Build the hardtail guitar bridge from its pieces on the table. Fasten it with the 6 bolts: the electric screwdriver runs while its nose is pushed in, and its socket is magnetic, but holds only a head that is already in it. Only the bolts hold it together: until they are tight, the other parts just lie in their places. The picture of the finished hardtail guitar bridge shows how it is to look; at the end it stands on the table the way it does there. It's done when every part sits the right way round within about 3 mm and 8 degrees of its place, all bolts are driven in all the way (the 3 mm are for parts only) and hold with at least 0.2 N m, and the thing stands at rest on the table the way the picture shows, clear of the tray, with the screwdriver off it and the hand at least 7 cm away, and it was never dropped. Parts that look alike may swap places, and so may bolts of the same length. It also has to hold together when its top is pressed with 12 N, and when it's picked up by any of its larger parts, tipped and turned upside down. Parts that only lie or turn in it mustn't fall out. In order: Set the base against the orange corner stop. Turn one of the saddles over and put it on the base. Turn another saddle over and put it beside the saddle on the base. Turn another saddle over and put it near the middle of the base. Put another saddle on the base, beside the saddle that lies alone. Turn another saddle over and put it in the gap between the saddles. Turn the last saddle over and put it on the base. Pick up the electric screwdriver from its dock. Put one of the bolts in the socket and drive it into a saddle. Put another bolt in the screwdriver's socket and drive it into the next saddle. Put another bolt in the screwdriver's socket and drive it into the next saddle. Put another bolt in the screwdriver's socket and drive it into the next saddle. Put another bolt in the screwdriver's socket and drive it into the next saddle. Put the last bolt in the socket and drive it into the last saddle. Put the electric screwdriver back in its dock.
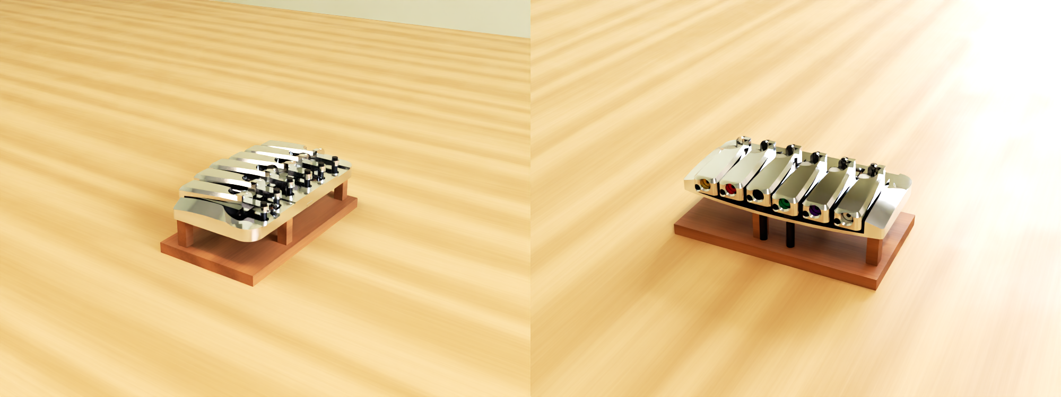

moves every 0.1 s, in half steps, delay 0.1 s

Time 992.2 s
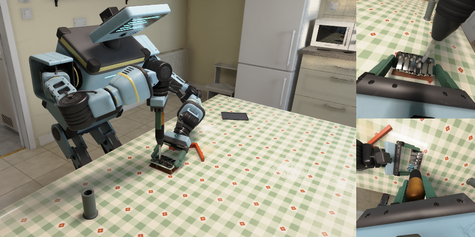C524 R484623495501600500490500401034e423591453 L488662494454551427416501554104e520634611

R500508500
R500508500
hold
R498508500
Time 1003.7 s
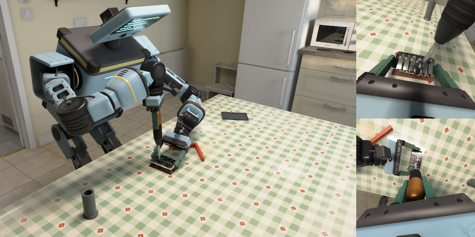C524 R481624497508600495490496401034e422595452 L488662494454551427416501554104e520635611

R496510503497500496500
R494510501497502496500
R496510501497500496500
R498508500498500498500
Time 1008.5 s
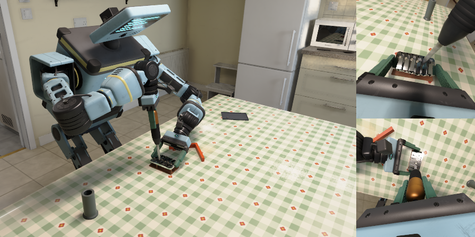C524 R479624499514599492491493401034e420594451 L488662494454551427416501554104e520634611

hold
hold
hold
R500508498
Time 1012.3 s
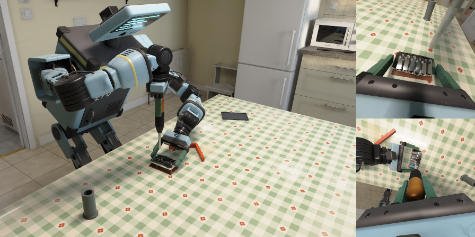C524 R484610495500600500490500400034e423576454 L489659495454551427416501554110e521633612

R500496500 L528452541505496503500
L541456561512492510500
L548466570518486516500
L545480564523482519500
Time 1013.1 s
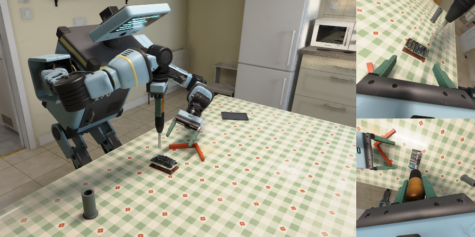C524 R484610495500600500490500400034e423576454 L504649517457558431410472533080e527622633

R516496516e514480512 L531496546525478521460e509480535
R530496530e528472524 L532498544523478519460
R538500543 L530504544523478519465
R545488550 L536488541521476517500
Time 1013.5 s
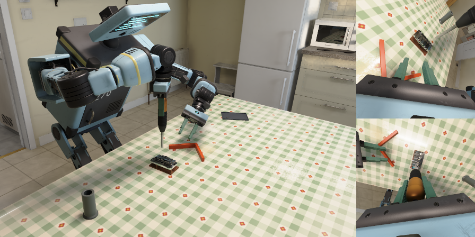C524 R490610502500600500490500400034e429572459 L512648528459564435412453509016e528618641

R543496546 L532496544523476519500
R533496534 L532494542523476519500
R519496520 L534494542523476517500
R507498507 L532494542523474517500
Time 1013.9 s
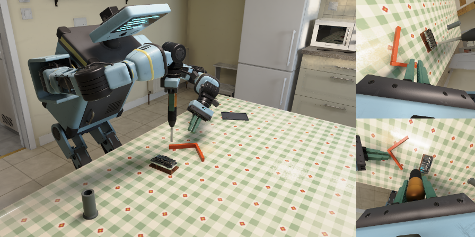C524 R497609509500600500490500400034e436571465 L519647536461568438419442487009e528613648

R502498502 L530494544523474517500
L531494546521474517500
L533494546520474515500
L533496546520474515500
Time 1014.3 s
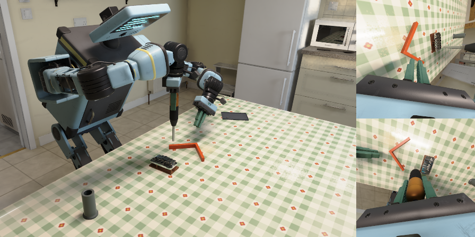C524 R498609510500600500490500400034e436571465 L526645547465573442434436460009e528609654

L532496544520472515500
L533498546520472515500
L535500546520472515500
L534502544520472515500
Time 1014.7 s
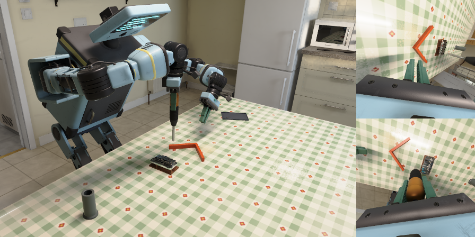C524 R498609510500600500490500400034e436571465 L533645556467577446450437440009e526605660

L532502542520472513500
L530502544518470514500
L531504546518470514500
L531506546518470514500
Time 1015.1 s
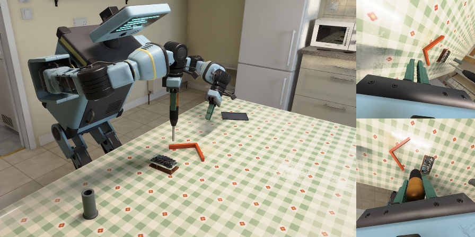C524 R498609509500600500490500400034e436571465 L540645566470581450472442423009e525602665

L530508544520470511500
L530510542518470512500
L530512542518468512500
L532512544518468512500
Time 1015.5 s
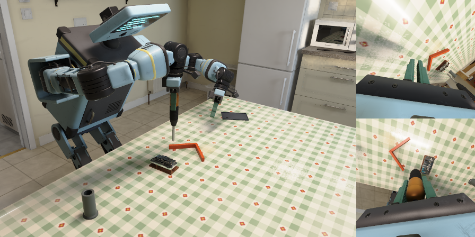C524 R498609509500600500490500400034e436571465 L546647576473585454497452412009e523600668

L533510546518468510500
L533510546518468510500
L533510546516468510500
L532510544516468510500
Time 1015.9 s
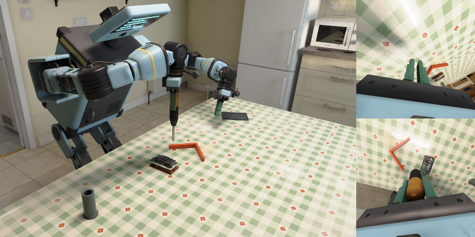C524 R497609509500600500490500400034e436571465 L554650587477589460525466410009e521599671

L532512544516466510500
L534512544515466508500
L533512546515466508500
L531512546515466508500
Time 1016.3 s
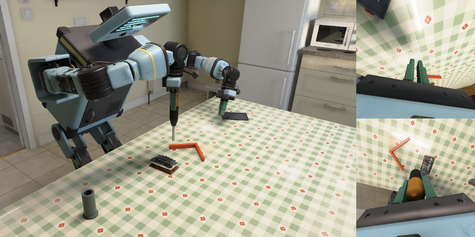C524 R498609509500600500490500400034e436571465 L561652597480591465550478416009e520598673

L531512546515466506500
L532514544515466506500
L534514544515466506500
L535514546513466506500
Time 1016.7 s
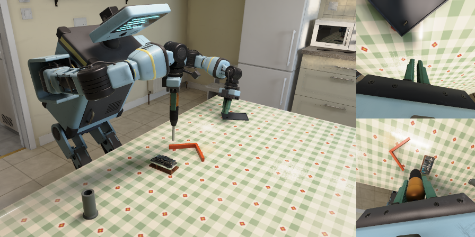C524 R497609510500600500490500400034e436571465 L567655605484594469569489428009e520598674

L535512550513466504500
L541512559513466504500e501492504
Re500496500 L548514566511468505500
L547514564508476501500e504500497
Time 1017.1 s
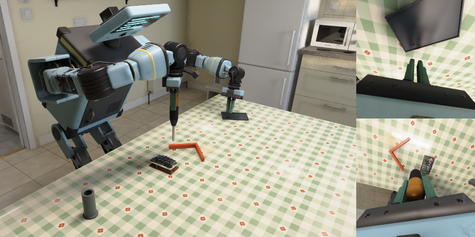C524 R497610509500600500490500400034e436571465 L575658617487596475585498447009e520596674

Re498492500 L542514553506486499500
L526514539504492501500
L519500522
hold
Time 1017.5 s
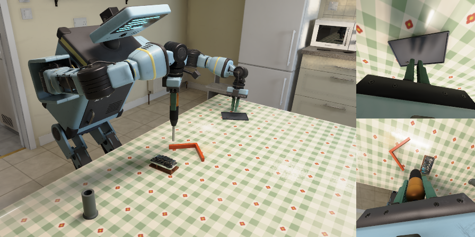C524 R498609510500600500490500400034e436570466 L583660628488597477590500456009e520597673

L502500502
hold
hold
L500500500
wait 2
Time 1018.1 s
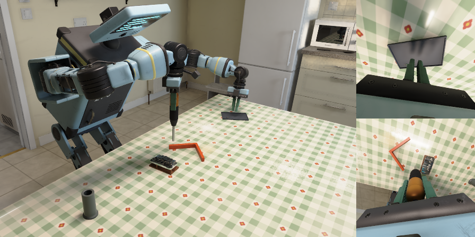C524 R498609510500600500490500400034e436570466 L584660628489597477590500456009e521597673

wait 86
L498500498500500500509
L493500495502498500500
L491502493508492499500
L489502493514488500500
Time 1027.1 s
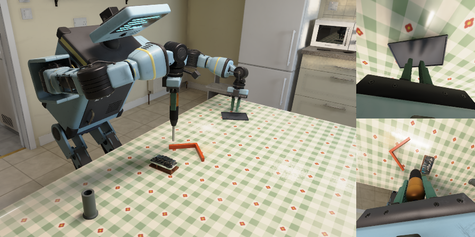C524 R498609510500600500490500400034e436570466 L583661627489597479591501459018e520596673

L489500493518482499500
L487500494520478499500
L485502494522476499500
L485500494524476499500
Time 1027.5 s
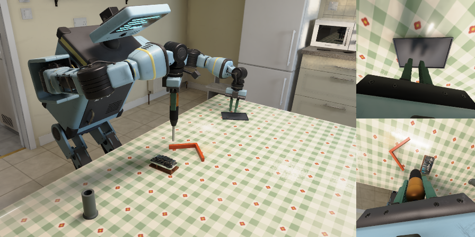C524 R498609510500600500490500400034e436570466 L580661626492599492596506474018e521596673

L487500492524476497500
L487500492524476497500
L485500494523476495500
L485498494523474493500
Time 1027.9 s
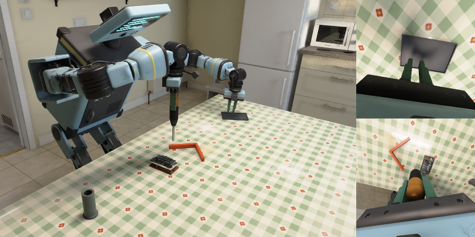C524 R498609509500600500490500400034e436570466 L576661624496599511600505495018e522596670

L485498494521476493500
L487500496519482493500
L489500495516486496500
L491498493510490497500
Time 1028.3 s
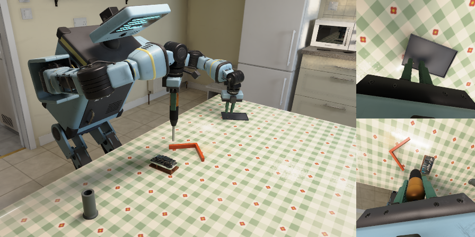C524 R498609510500600500490500400034e436570466 L574660623498597522600501508018e524597667

L493498495
L496500499
hold
hold
hold
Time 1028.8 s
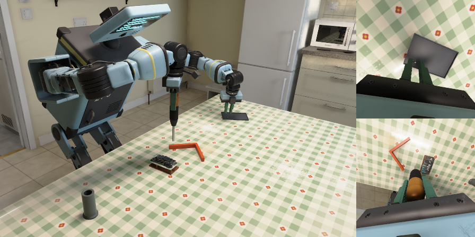C524 R498609510500600500490500400034e436570466 L573660623498597524599500510018e524597667

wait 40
L500502500
L500504500
L500508500
L500510500
L500510500
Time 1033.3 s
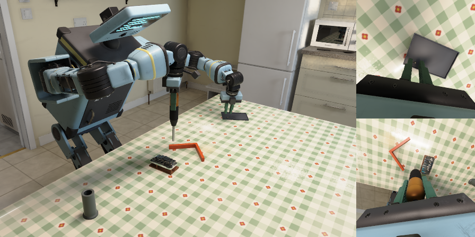C524 R498609510500600500490500400034e436570466 L573661623498597524599500510018e524598667

L500510500
L500512500
L500510498
L500508498
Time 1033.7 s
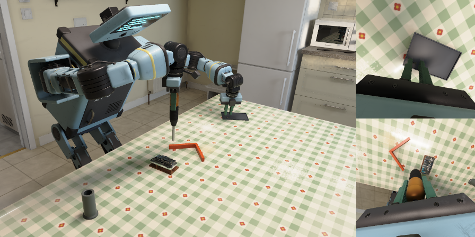C524 R498609510500600500490500400034e436570466 L573664622498597524599500510018e524598666

L500506500
L500506500
L500506500
L500506498
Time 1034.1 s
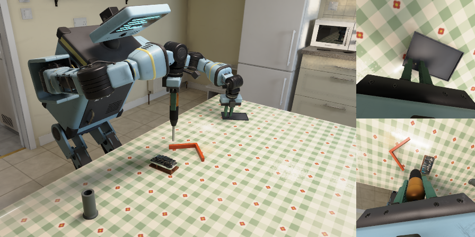C524 R498609510500600500490500400034e436570466 L573665622498597524599500510018e524599666

L500504498
L500502500
L500502502
L500504500
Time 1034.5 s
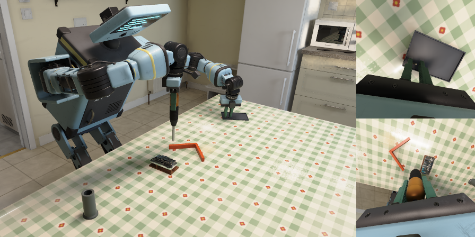C524 R498609510500600500490500400034e436570466 L573666622498597524599500510018e524599666

L498504500
L498504498
L500506500
L500506500
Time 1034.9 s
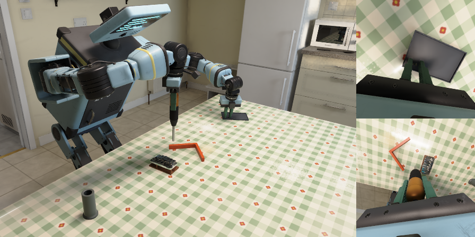C524 R498609510500600500490500400034e436570466 L573667622498597524599500510018e524600666

L500506500
L500500500
hold
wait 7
L500500500500500500483
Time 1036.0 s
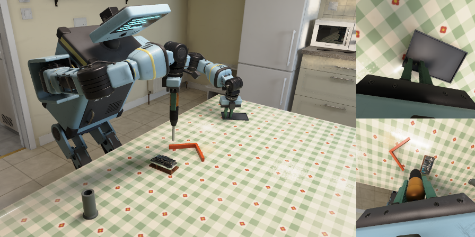C524 R498609509500600500490500400034e436570466 L573667622498597524599500510018e525600666

hold
hold
hold
L500498502
hold
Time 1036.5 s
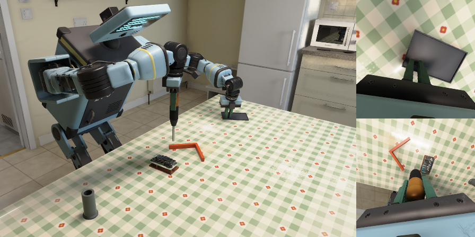C524 R498609509500600500490500400034e436570466 L573667622498597524599500510011e524600666

L500500500
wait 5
L500498500
L500492500
L501486504
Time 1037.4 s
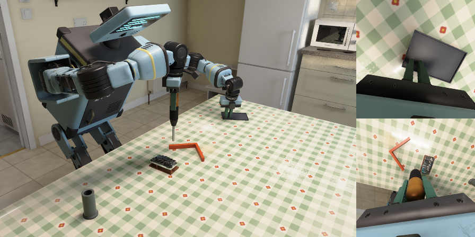C524 R498609510500600500490500400034e436570466 L573667622498597524599500510011e524600666

L500480516
L502482528
L503496536
L500510532
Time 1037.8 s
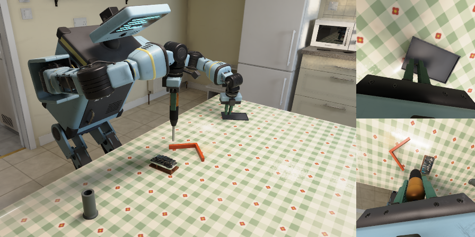C524 R497609510500600500490500400034e436570466 L574664627498597524599500510011e523598669

L501516518
L499514504
hold
L500502500
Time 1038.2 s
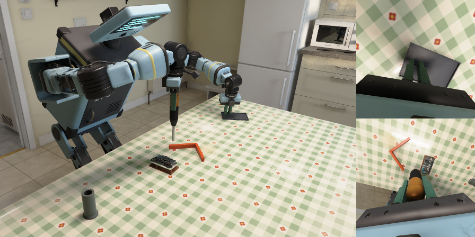C524 R498609509500600500490500400034e436570466 L573666630498597524599500510011e522598670

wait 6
L500502500
hold
L500504500
hold
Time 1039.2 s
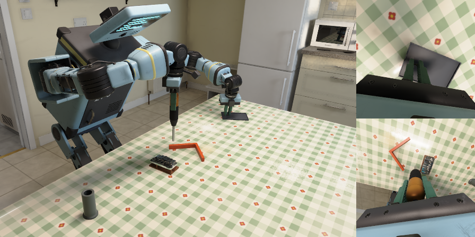C524 R498609510500600500490500400034e436570466 L574667630498597524599500510011e522598670

L500504500
hold
L498504500
L500500500
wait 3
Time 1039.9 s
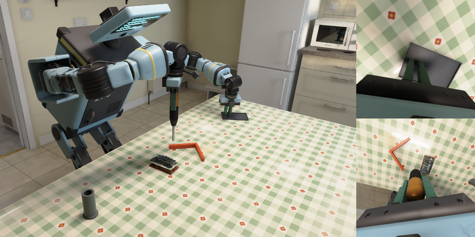C524 R498609510500600500490500400034e436570466 L574667629498597524599500510011e522599670

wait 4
L498500500500500500515
L498500500500500500508
hold
hold
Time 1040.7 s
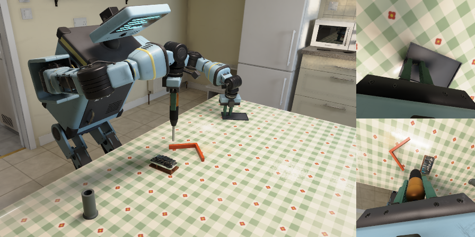C524 R498609509500600500490500400034e436570466 L573667629498597524599500510019e522599670

hold
L500494500
L500484500
L500472500
L500462502
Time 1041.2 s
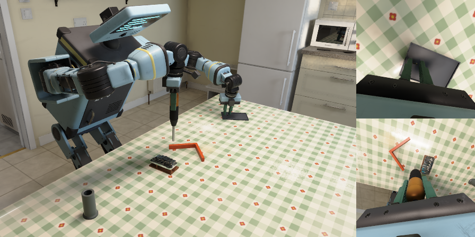C524 R498609510500600500490500400034e436570466 L573664629498597524599500510019e522598671

L500466502
L500476500
L500488500
hold
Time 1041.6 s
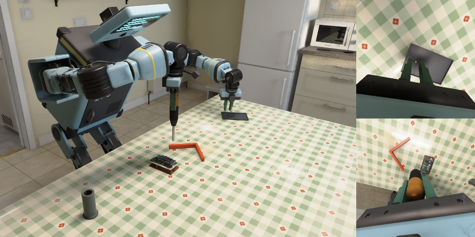C524 R498609510500600500490500400034e436570466 L573659630498597524599500510019e522596671

hold
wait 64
L504500497500500500490
L511498492500504502500
L518496487499510504500
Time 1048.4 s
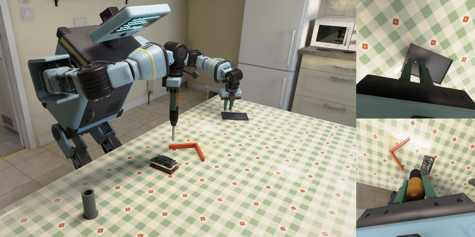C524 R497609510500600500490500400034e436570466 L574659629497597524600500509008e522597670

L522496483497518506500
L522496483495526509500
L520496483493532511500
L520494483492534513500
